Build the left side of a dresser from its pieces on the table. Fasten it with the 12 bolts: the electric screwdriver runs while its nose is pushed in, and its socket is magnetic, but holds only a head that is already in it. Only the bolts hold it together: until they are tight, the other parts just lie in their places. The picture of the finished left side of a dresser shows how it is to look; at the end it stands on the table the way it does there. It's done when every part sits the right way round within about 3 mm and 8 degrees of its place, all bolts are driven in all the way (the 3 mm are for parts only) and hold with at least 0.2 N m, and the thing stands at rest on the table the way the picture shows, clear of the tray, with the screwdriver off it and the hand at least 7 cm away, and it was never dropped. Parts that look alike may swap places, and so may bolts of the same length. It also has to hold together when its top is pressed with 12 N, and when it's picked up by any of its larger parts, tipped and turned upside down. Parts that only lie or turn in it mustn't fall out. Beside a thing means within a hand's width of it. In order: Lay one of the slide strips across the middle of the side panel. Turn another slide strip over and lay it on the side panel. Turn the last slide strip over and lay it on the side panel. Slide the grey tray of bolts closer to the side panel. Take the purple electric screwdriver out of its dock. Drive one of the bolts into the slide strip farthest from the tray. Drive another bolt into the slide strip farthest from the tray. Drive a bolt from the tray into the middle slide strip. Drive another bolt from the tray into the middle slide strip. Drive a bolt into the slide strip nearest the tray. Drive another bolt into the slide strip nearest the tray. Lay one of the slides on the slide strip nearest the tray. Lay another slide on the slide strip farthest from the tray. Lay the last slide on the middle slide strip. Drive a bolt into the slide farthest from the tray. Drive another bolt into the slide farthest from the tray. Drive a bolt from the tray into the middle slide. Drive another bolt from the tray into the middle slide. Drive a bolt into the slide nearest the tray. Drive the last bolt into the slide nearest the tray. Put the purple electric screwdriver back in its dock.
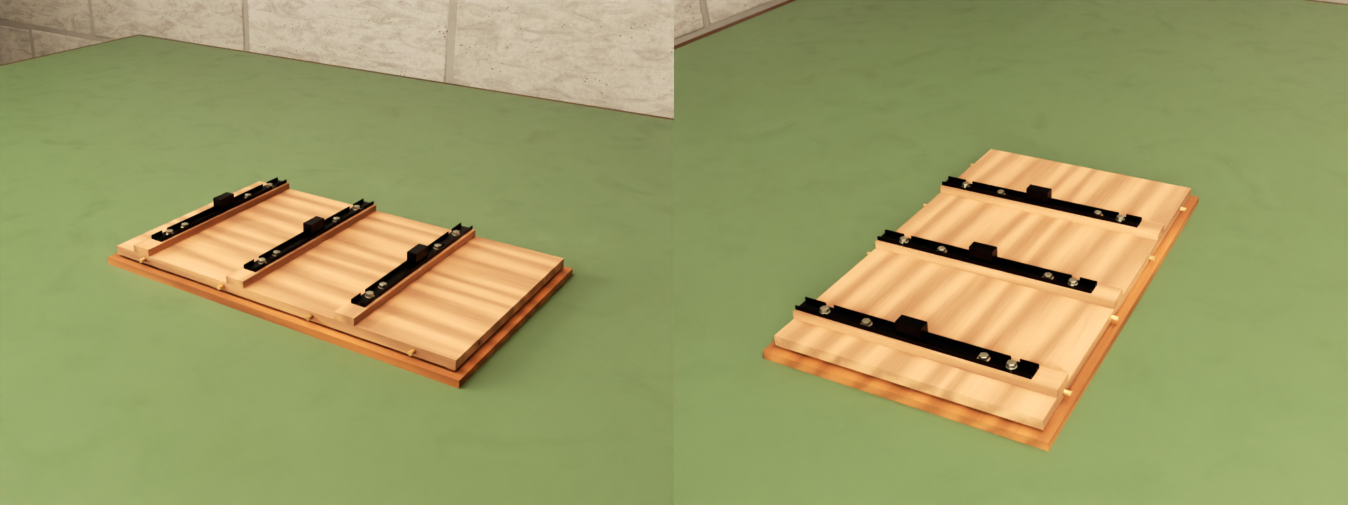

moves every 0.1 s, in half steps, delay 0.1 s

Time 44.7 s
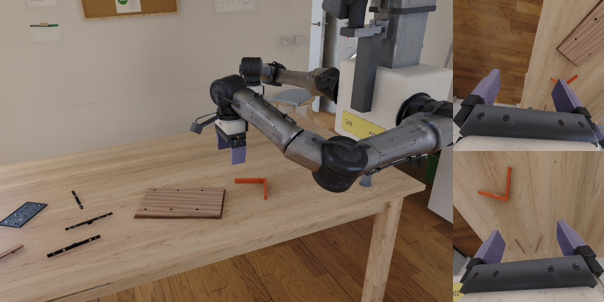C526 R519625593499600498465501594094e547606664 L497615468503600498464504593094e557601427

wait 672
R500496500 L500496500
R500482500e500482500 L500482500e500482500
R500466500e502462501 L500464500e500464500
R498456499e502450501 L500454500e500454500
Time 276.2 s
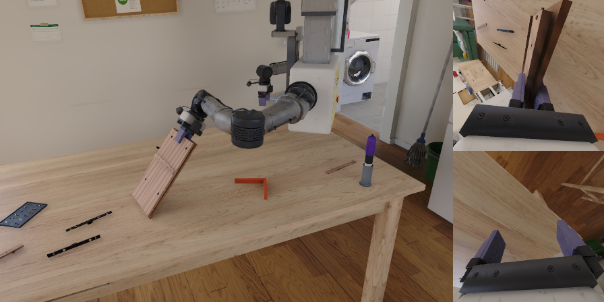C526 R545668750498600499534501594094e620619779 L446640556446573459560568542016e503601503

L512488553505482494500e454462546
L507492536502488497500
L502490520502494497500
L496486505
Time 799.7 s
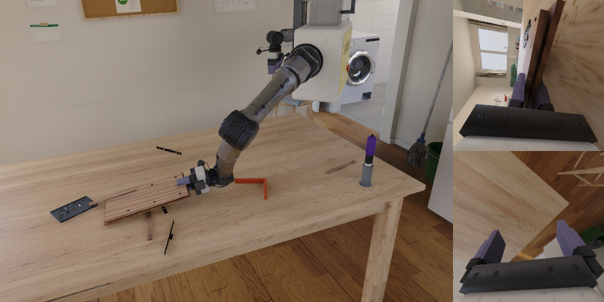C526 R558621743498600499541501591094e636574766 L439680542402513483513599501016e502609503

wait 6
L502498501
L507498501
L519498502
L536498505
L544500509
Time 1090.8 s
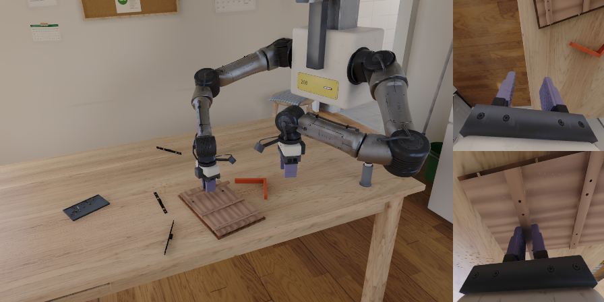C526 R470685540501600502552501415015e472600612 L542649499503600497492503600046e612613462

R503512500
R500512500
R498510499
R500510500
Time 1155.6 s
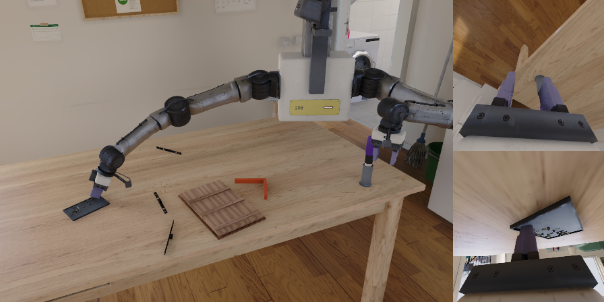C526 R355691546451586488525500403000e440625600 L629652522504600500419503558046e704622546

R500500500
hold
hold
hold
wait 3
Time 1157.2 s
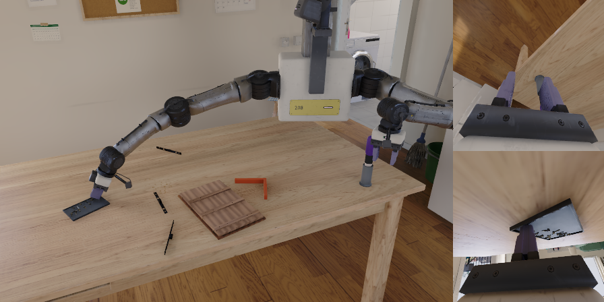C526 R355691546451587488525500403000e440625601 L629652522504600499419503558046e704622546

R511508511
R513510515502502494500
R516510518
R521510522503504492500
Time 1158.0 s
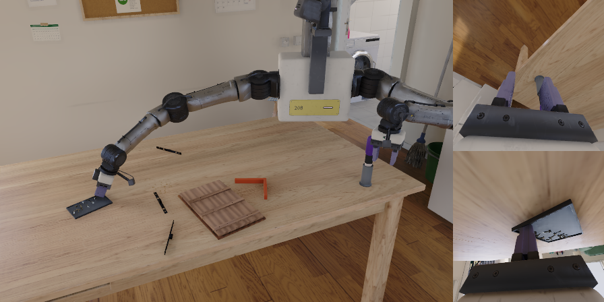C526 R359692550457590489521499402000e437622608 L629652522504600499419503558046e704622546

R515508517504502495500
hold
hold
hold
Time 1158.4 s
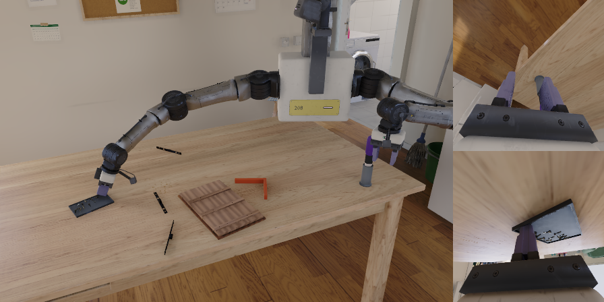C526 R360691551458590491520499402000e437621609 L629652522504600499419503558046e704622546

hold
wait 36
R510510513
R516510518504502495500
R524512524
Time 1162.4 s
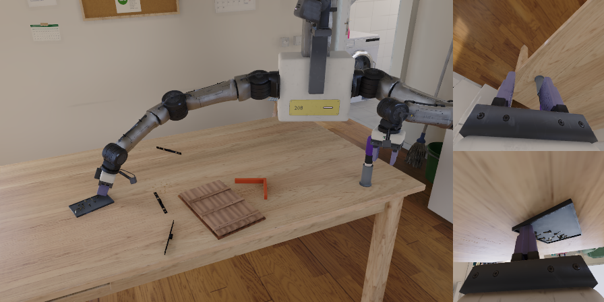C526 R360691552458590491520499402000e436621610 L629652522504600499419503558046e704622546

R529512531505504494500
R535516537505504491500
R539516541505504491500
R539516541505504491500
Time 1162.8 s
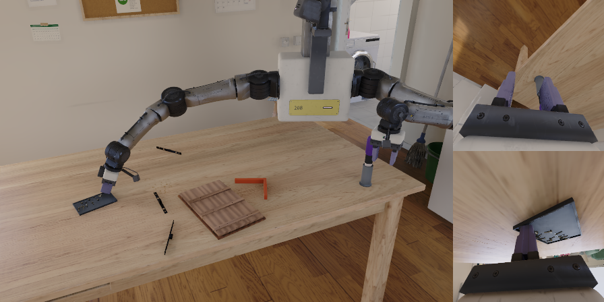C526 R364691556461592492517498401000e435617618 L629652522504600499419503558046e704622546

R542516540505504491500
R542516540506504492500
R541518539506504492500
R542518540503504492500
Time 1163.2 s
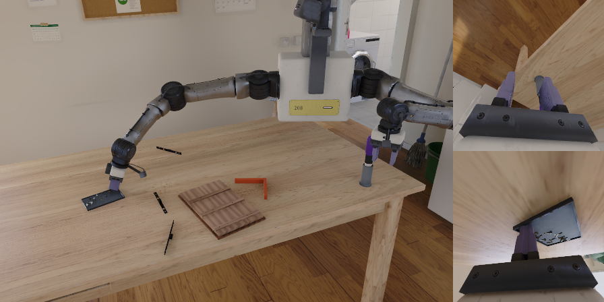C526 R371691562464593494513499401000e434614626 L629652522504600499419503558046e704622546

R545518543505504494500
R547516547
R548514545504502495500
R547514544502502497500
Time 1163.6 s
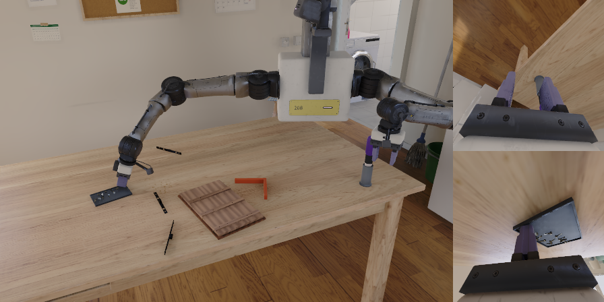C526 R378692569466594496511499401000e434610634 L629652522504600499419503558046e704622546

R546514541
R546514541504502498500
R546514541
R546514541504502495500
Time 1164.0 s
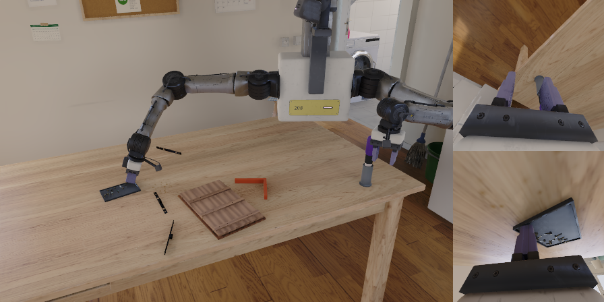C526 R385691576466594496509499400000e435605641 L629652522504600499419503558046e704622546

R546516541504502495500
R548516542502502497500
R550516544504502498500e505490532
R550516546505502496500
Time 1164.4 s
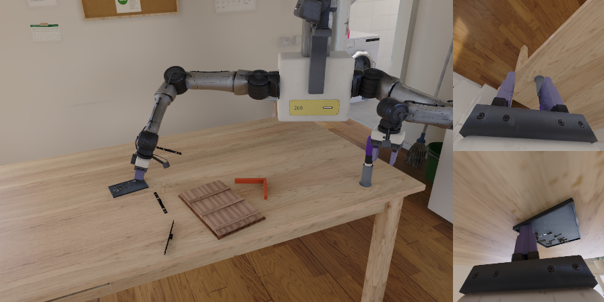C526 R393692582466594496507499400000e436602648 L628652522504600499419503558046e704622546

R550514546504502495500
R549514548502502497500
R547516547502502497500
R548516545504502498500
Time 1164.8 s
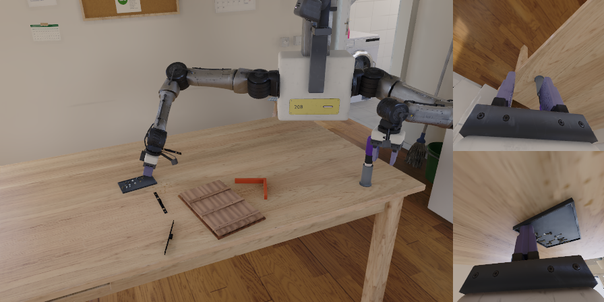C526 R401692590466594497505499400000e438599654 L629652522504600499419503558046e704622546

R550516546505502496500
R550516546504504495500
R548514545
R548514545
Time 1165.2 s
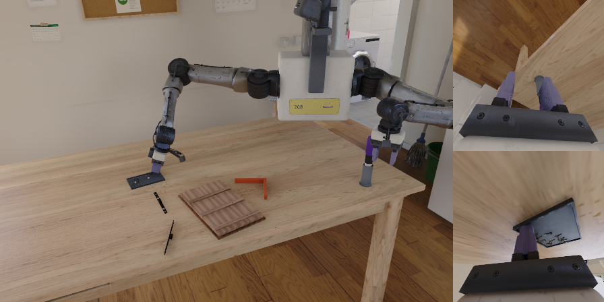C526 R408692597466594498503499400000e440596660 L629652522504600499419503558046e704622546

R548514545504502498500
R548516542
R546516541504502495500
R546518538504502495500
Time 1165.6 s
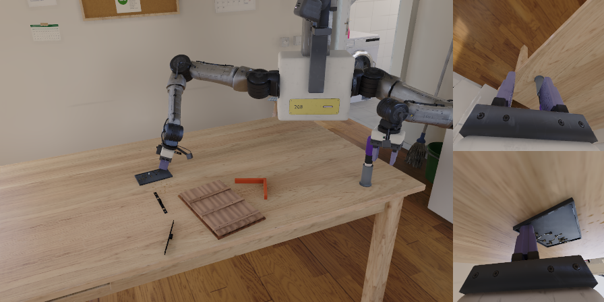C526 R415692604465594499501499400000e442593664 L628652522504600499419503558046e704622546

R543516536
R538516532504502495500
R534516529
R527516524
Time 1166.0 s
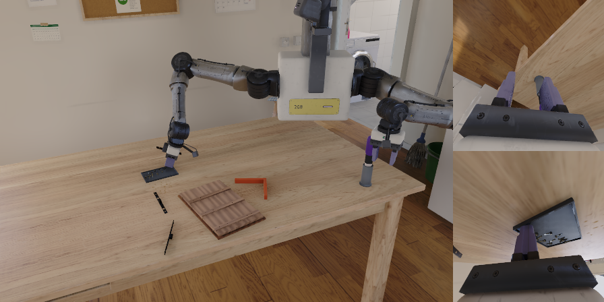C526 R421692608466594499500499400000e443591667 L629652522504600499419503558046e704622546

R521516519
hold
hold
hold
hold
hold
hold
R518516516
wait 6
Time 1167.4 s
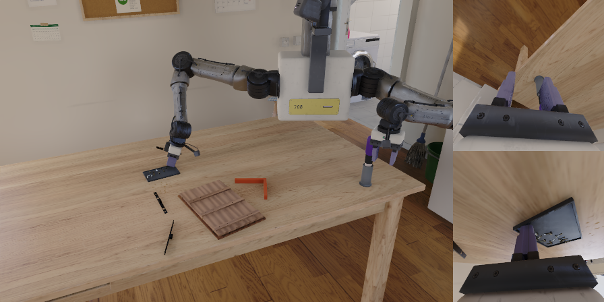C526 R421692609466594499500499400000e443591667 L628652522504600499419503558046e704622546

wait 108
R516514515
R515512514
R511508511
R506506505
R503502502
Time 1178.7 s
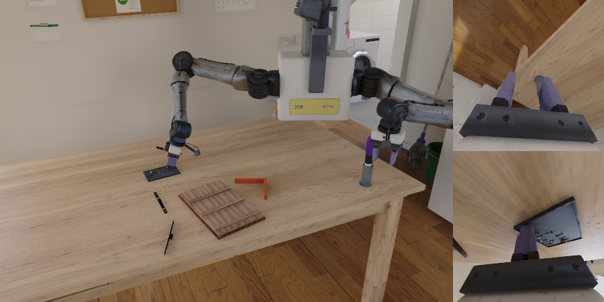C526 R422691610466594500500499400000e443590667 L629652522504600499419503559046e704622546

R500496500
R500488497
R497476498
R497466500
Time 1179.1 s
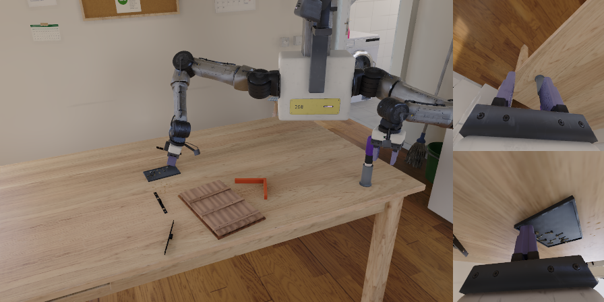C526 R422690609467595500500500400000e444589668 L629652522504600500419503559046e704622546

R501458498
R507452491500500497528e514484521
R518452474496504492500
R530458455493508487500
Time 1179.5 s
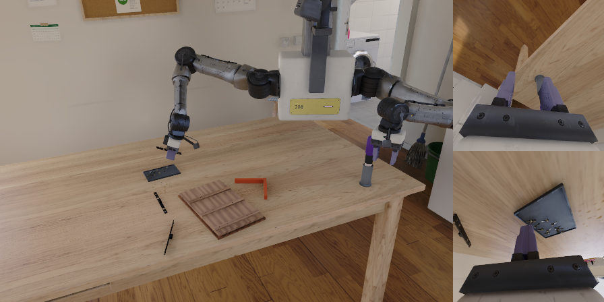C526 R422680608469595500499500400000e447586671 L629652522504600500419503559046e704622546

R545468436492510481500
R554476421491512475500
R562480414490514474500e475534460
R569482412491514475500
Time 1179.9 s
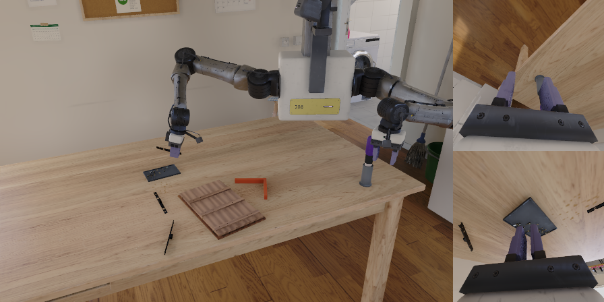C526 R433674594483599496491495401020e443589665 L629652522504600500419503558046e704622546

R570484413494512475500
R568484416496512476500
R567482420496510479500
R569482424498508480500
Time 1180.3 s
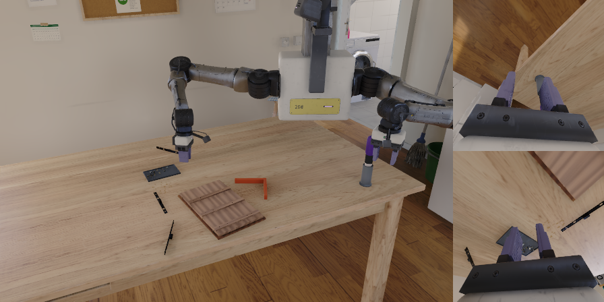C526 R447670575500600493480493402028e437597653 L629652522504600500419504559046e704621546

R569482424499508482500
R569478422501508483500
R570474420502508484500
R571474421503508487500
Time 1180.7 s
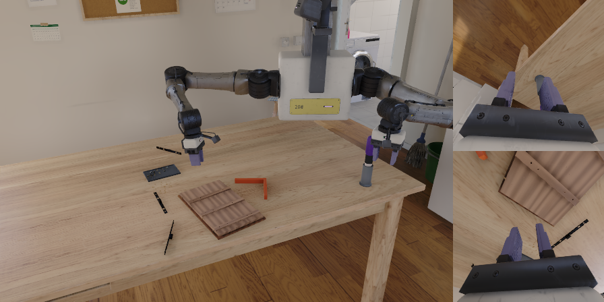C526 R462666559513599492474496404028e434605636 L629652522504600500419504558046e704622546

R572474424504508488500
R573474425505508491500
R575474427506510495500e511528395
R575476427507512498500
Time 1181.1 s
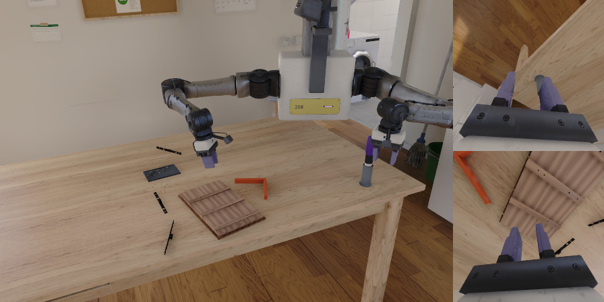C526 R478660543520598495467502405028e435612614 L629652522504600500419504559046e704621546

R571474428509512502500
R567472433508514506500
R564470438507518511500
R560468443506522515500
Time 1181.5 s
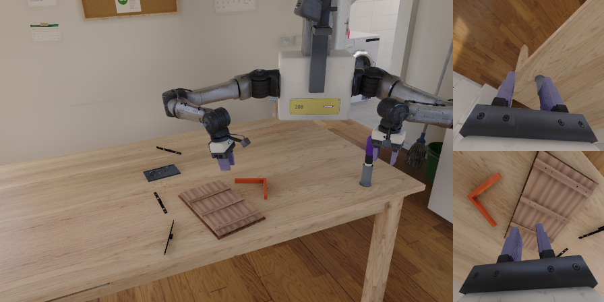C526 R493654528517599499458506410028e442616591 L629652522504600500419504558046e704621546

R554470451504522518500e543488412
R544474456502522517500
R531480471502516514500
R519486482501510508500
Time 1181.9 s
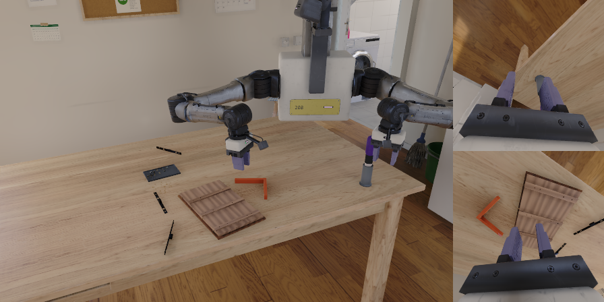C526 R504647518505600500443503418028e450613575 L629652522504600500419504558046e704622546

R509494492
hold
R500500500500500500500
hold
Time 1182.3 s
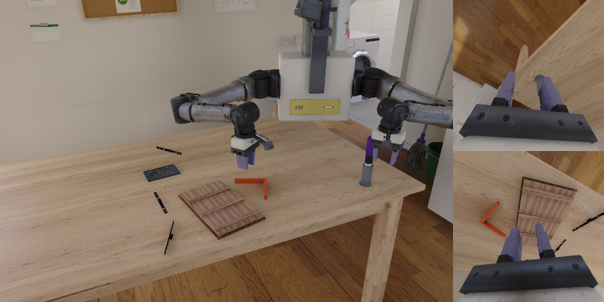C526 R506646516502600501440502420028e452613573 L629652522504600500419503559046e704622546

hold
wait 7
B500500501
B500500508
B500500522
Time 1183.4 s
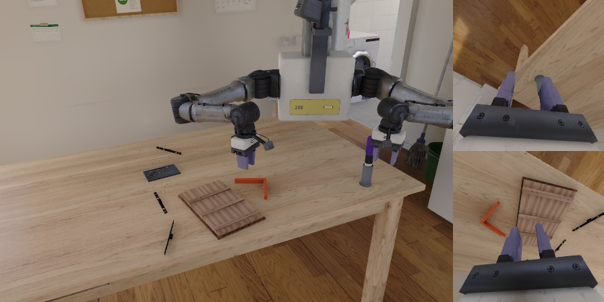C526 R507646516502600501441502419028e452613572 L630652523504600500418503558046e704622547

B500500538
B500500552
B499500562
B499500569
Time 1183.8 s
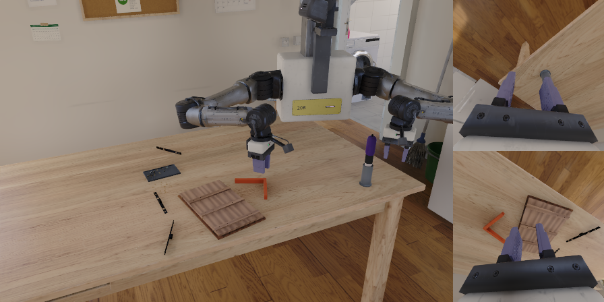C526 R525646505502600501453502411028e462613554 L645652530504600500411504545046e716622565

B500500571
B500500569
R498500499 B500500564
B500500555
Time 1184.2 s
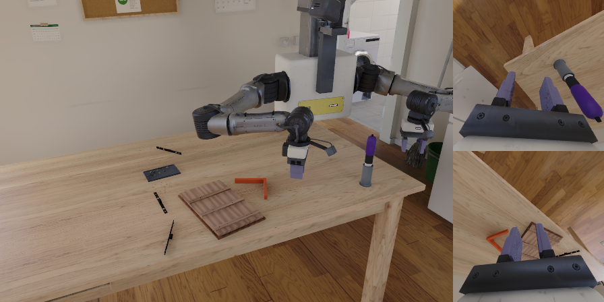C526 R552646495502600501473502404028e481613530 L665652544504600501404504526046e727622592

B500500542
B500500526
B500500511
hold
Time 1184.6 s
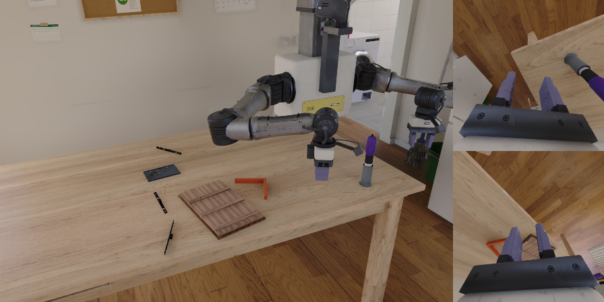C526 R564646493502600501481502402028e491613521 L673652552504600501402503518046e730622605

hold
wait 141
L500500500500500500516
L500498497500502500500
L496496492500506500500
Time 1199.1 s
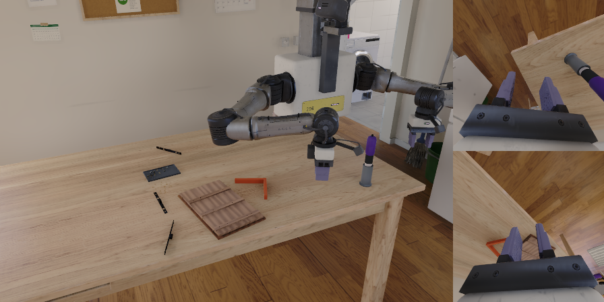C526 R564646493502600501481502402028e490613521 L673652552504600501402503518046e730622605

L494490482500514500500e495488484
L491486473500522500500e493472477
L486480469500528500500
L477476467500534500500
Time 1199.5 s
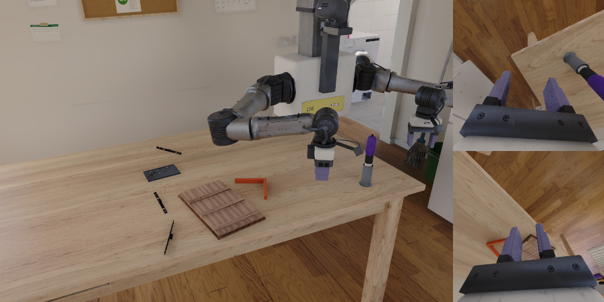C526 R564646493502600501481502402028e490613521 L671650547504600501405503530062e728618600

L468476473500538500500e479476458
L462476481500538500500e481462462
L457476490498536499500
L451476498500536500500
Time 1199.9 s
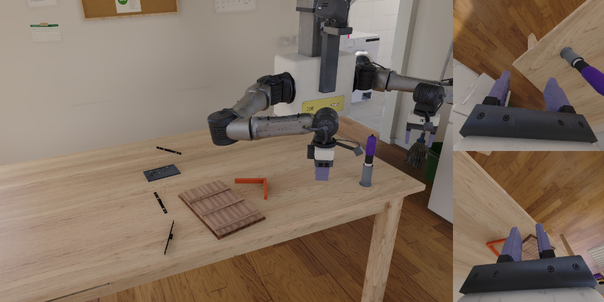C526 R564646493502600501481502402028e490612521 L664645541504600500416504555062e723612591

L443478509500538500500e475480463
L437476516500538500500e476460466
L434476527500536500500e473456466
Re500498500 L431476537500536500500
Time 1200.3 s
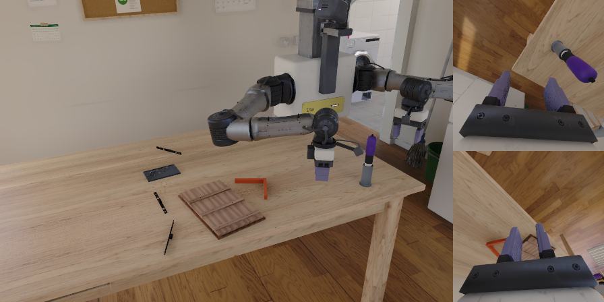C526 R564646493502600501481502402028e490611521 L652639543505600499435504576062e718605583

L429484546500536500500e467484464
L428484550500534500500
L438486543500528500500
L453498534502520501500
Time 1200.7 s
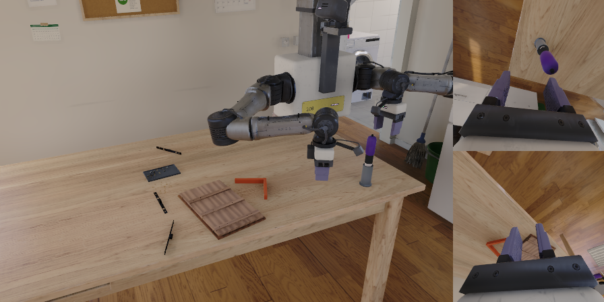C526 R564646493502600501481502402028e490613521 L636636552505600497456505590062e710602576

L473506525502512501500
L489512514
L496510505500502500500
hold
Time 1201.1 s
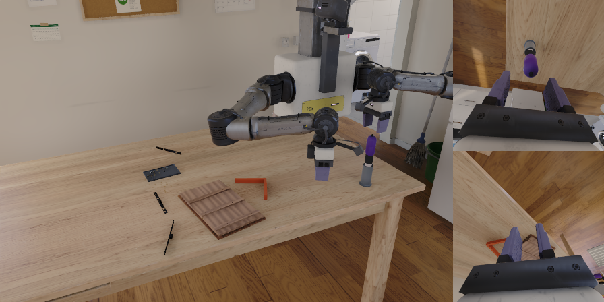C526 R564646493502600501481502402028e490613521 L631637556504600497463504593062e708603573

hold
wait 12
L500502500
L499508502
L500516503
